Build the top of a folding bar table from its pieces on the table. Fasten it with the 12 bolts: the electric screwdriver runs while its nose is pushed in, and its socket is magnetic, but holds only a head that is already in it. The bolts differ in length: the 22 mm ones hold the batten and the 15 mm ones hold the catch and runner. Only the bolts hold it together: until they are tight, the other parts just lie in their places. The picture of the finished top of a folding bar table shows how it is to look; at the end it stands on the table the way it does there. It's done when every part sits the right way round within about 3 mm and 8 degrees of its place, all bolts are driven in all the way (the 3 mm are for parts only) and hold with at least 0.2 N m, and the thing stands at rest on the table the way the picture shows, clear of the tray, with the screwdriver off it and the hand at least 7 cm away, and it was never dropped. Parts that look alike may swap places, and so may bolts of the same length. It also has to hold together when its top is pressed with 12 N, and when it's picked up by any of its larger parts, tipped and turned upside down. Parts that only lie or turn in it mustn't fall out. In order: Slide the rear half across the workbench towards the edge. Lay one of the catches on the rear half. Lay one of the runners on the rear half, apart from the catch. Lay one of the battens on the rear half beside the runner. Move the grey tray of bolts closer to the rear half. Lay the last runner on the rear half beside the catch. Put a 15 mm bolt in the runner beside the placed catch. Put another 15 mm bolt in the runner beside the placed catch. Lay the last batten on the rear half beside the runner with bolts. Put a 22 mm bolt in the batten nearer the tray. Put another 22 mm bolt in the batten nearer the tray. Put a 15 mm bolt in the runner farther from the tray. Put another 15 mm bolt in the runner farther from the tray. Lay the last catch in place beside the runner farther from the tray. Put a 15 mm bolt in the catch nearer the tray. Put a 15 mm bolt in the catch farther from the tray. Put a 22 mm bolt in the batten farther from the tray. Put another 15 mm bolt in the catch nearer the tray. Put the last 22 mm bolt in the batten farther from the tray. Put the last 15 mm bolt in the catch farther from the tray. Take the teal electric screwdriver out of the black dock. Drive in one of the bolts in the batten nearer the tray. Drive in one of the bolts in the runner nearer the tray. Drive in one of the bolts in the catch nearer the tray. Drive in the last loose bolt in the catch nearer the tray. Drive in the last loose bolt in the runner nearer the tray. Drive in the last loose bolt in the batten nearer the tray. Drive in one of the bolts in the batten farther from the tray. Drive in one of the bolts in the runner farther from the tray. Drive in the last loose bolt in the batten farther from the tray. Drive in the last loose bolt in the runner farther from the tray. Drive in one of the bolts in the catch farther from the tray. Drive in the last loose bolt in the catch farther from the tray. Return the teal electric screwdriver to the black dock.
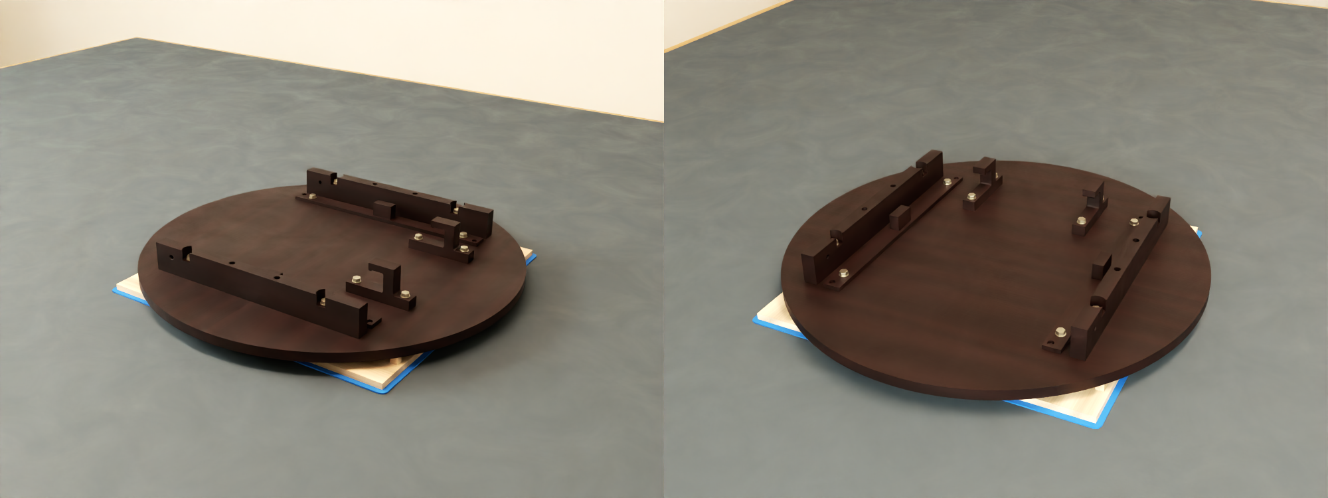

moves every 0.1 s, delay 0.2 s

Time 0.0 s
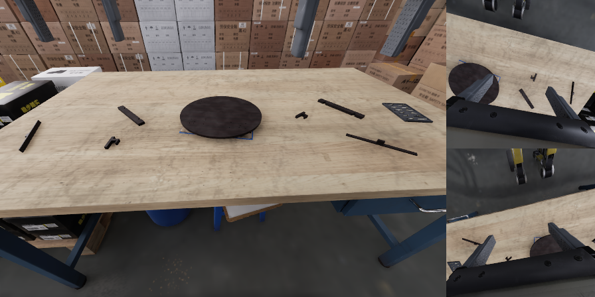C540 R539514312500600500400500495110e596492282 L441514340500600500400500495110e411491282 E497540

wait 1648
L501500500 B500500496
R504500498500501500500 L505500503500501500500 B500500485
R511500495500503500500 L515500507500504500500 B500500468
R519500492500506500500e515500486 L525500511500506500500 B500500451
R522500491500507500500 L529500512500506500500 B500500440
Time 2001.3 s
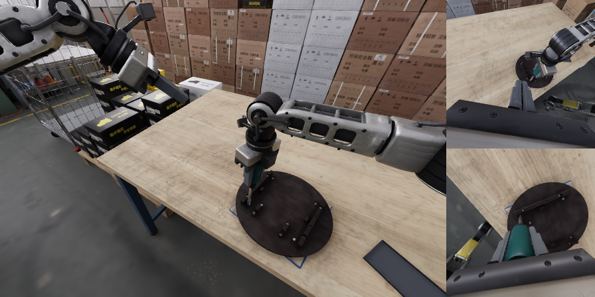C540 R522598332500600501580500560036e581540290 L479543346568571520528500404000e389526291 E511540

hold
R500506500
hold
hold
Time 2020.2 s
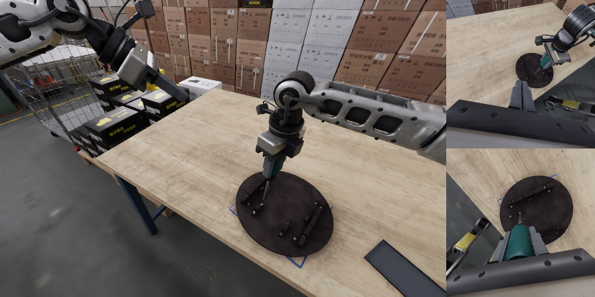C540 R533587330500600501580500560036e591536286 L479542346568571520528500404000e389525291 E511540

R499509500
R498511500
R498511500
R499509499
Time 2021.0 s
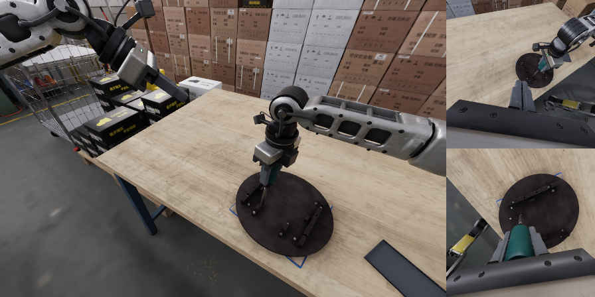C540 R532594330499600501580500560036e590540286 L479542346568571520528500404000e389525291 E511540

R500504500500500500500
R500504500
hold
hold
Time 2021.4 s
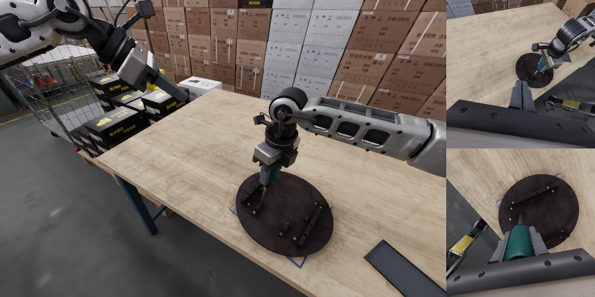C540 R532594330500600501580500560036e590540286 L479542346568571520528500404000e389525291 E511540

R500503500
hold
hold
hold
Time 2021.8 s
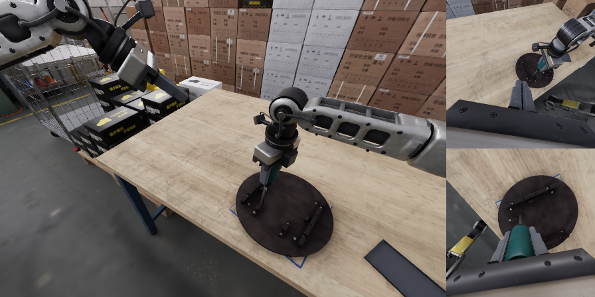C540 R533594330500600502580499560036e590540286 L479542346568571520528500404000e389525291 E511540

hold
hold
hold
hold
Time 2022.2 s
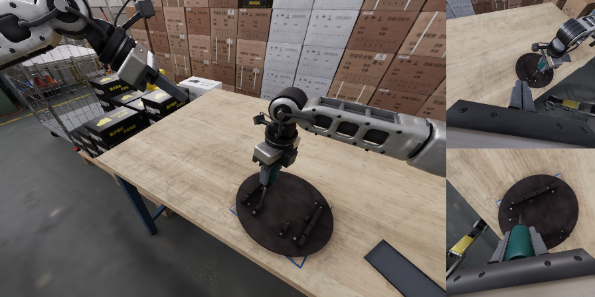C540 R532594330500600501580499560036e590540286 L479542346568571520528500404000e389525291 E511540

hold
R501503498
hold
hold
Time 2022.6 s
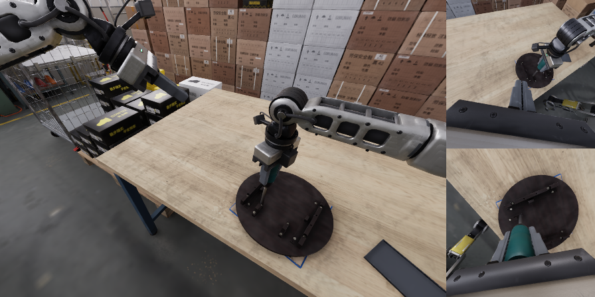C540 R532594330499600502580500560036e590540286 L479542346568571520528500404000e389525291 E511540

hold
hold
hold
hold
hold
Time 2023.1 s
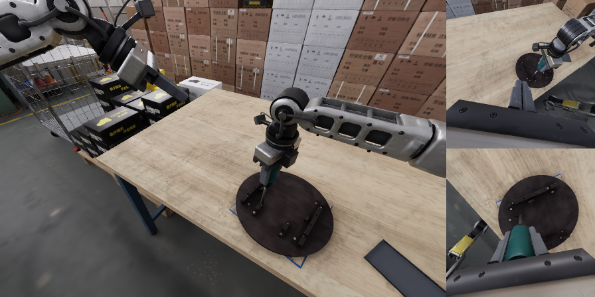C540 R533594330499600502580500560036e591540286 L479542346568571520528500404000e389525291 E511540

hold
hold
hold
hold
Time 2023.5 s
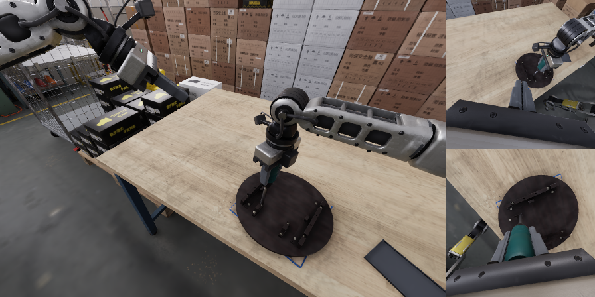C540 R533594330499600502580500560036e591540286 L479542346568571520528500404000e389525291 E511540

hold
hold
hold
hold
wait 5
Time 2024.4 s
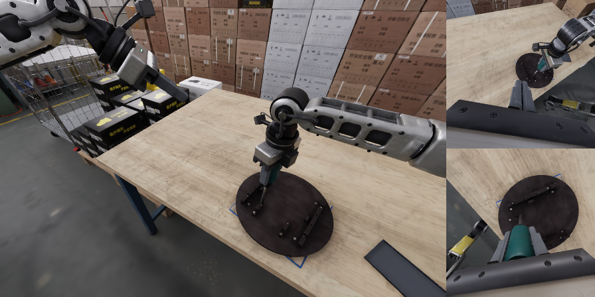C540 R533594330499600502580500560036e591540286 L479542346568571520528500404000e389525291 E511540

hold
hold
hold
hold
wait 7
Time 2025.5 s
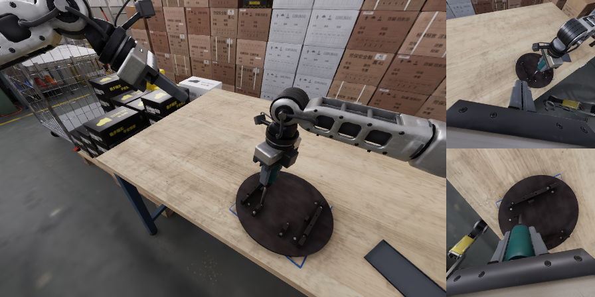C540 R533594330499600502580500560036e591540286 L479542346568571520528500404000e389525291 E511540

hold
hold
hold
hold
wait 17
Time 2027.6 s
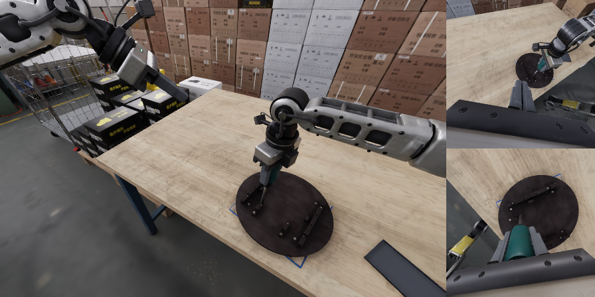C540 R533594330499600502580500560036e591540286 L479542346568571520528500404000e389525291 E511540

hold
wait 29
R500504498
R500506498
hold
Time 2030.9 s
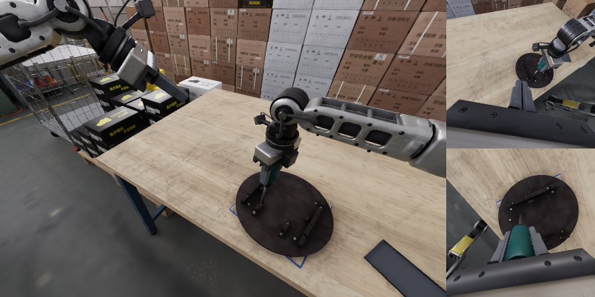C540 R533594330499600502580500560036e591540286 L479542346568571520528500404000e389525291 E511540

R501506498
hold
R500506499
hold
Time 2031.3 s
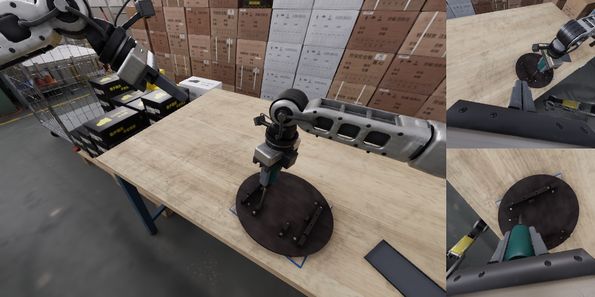C540 R533595330499600502580499560036e591541285 L479542346568571520528500404000e389525291 E511540

R500506499
hold
hold
R500506499
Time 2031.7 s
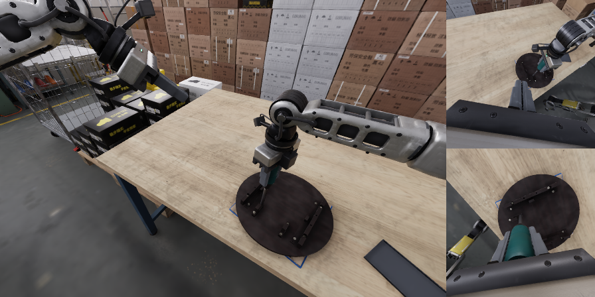C540 R533596330499600502580499560036e590541286 L479542346568571520528500404000e389525291 E511540

hold
R500506499
R500507499
hold
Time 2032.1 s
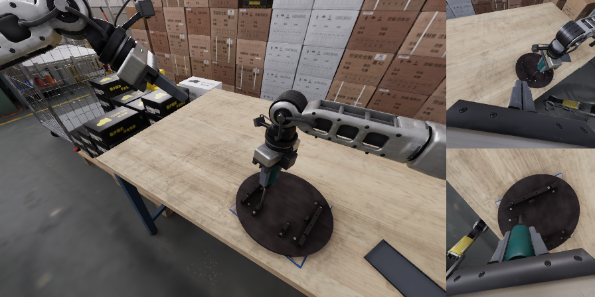C540 R533596330500600502580499560036e590541286 L479542346568571520528500404000e389525291 E511540

hold
hold
hold
hold
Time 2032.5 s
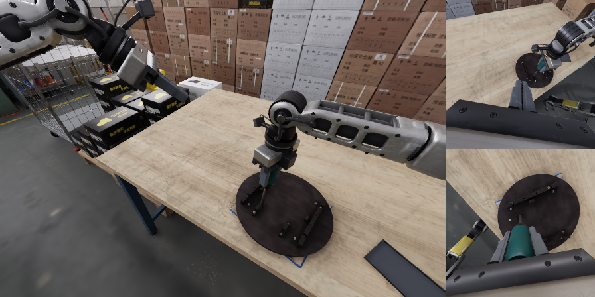C540 R533596330500600502580499560036e590541286 L479542346568571520528500404000e389525291 E511540

hold
hold
hold
R501507499
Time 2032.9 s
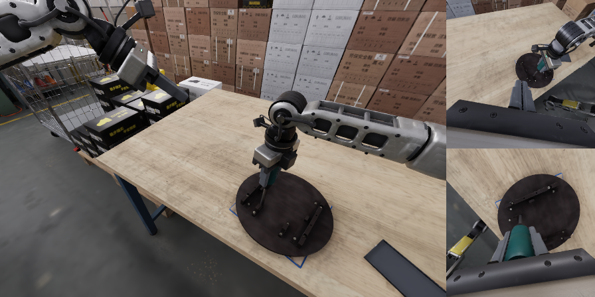C540 R533596330500600501580499560036e590541286 L479542346568571520528500404000e389525291 E511540

hold
hold
R500506499
hold
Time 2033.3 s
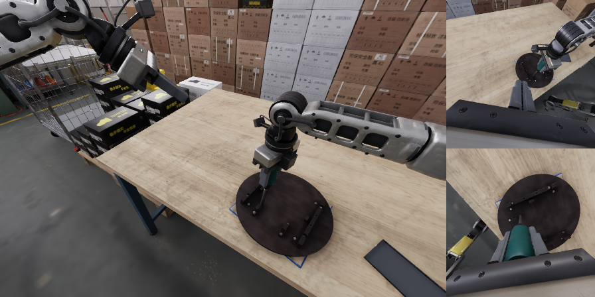C540 R533596330499600502580500560036e590541286 L479542346568571520528500404000e389525291 E511540

hold
hold
R500506499
hold
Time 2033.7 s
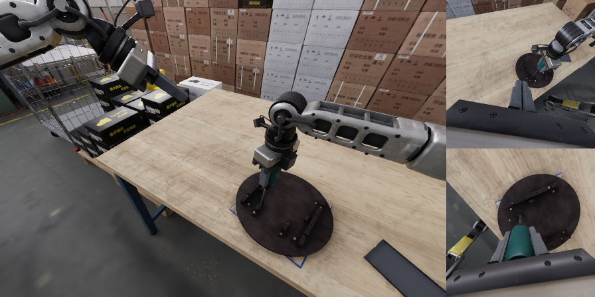C540 R533597330499600502580500560036e590541286 L479542346568571520528500404000e389525291 E511540

hold
R501506499
hold
hold
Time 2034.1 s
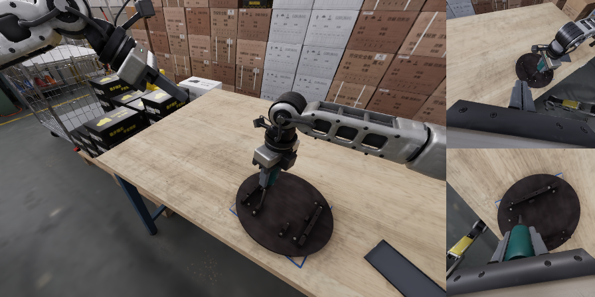C540 R533597330500600501580499560036e590541286 L479542346568571520528500404000e389525291 E511540

R500506499
hold
R500507499
hold
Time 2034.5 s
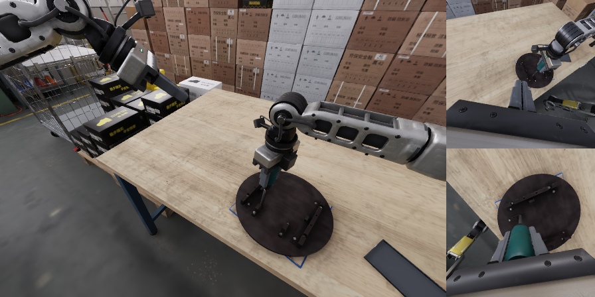C540 R533597330499600502580500560036e590541286 L479542346568571520528500404000e389525291 E511540

hold
hold
hold
hold
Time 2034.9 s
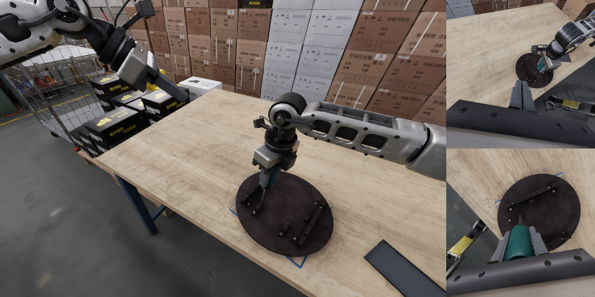C540 R533597330499600502580500560036e590542286 L479542346568571520528500404000e389525291 E511540

hold
hold
hold
hold
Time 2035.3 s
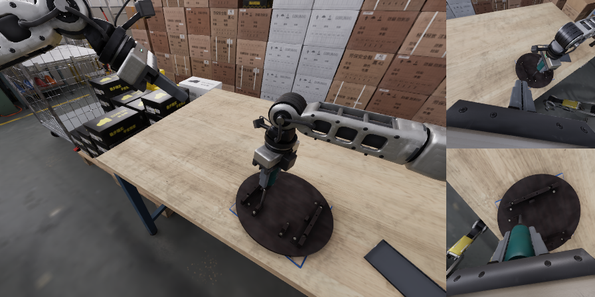C540 R533597330499600502579499561036e590541286 L479542346568571520528500404000e389525291 E511540

hold
hold
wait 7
Re500512498
hold
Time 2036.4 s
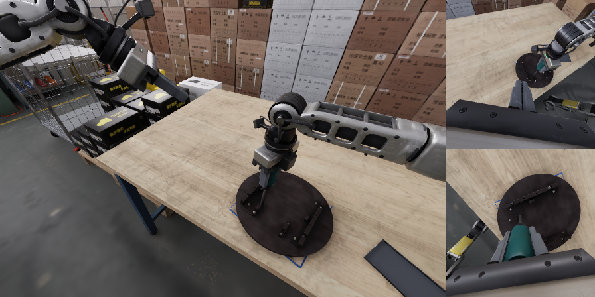C540 R533597330499600502580499560036e590542286 L479542346568571520528500404000e389525291 E511540

hold
hold
hold
hold
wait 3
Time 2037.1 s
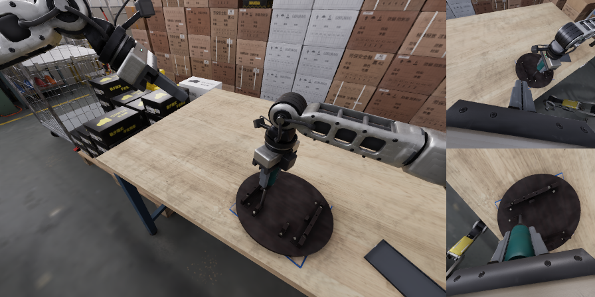C540 R533597330499600502580499560036e590544285 L479542346568571520528500404000e389525291 E511540

hold
hold
hold
hold
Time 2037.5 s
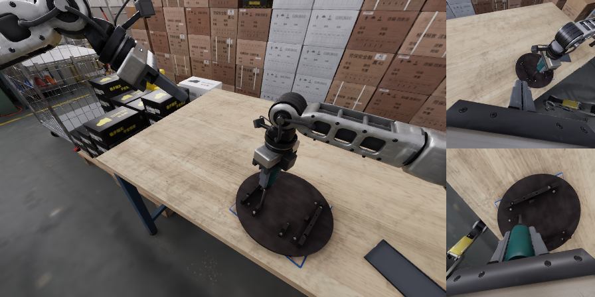C540 R533597330499600502580499560036e590544285 L479542346568571520528500404000e389525291 E511540

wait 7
R500505499
R500503499
R500499499
R500493498
R499488498
R499479497
R499474497
